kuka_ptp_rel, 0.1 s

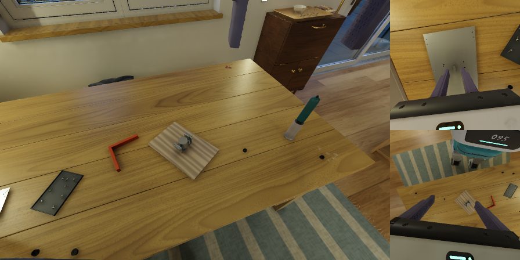R joints 132 26 -82 87 -51 115 -107, 357 -107 1289, 0 0 -100, 0 100 0, 128. L joints 65 102 -102 69 -70 59 -17, 196 726 823, 0 0 -100, 37 -93 0, 36. Torso joints 393. Base. Camera 147 3 1358, 65 2 -76, 4 -100 0

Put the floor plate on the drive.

L: PTP_REL {A1 0.00, A2 -0.05, A3 -0.02, A4 -0.05, A5 0.03, A6 -0.01, A7 -0.02}
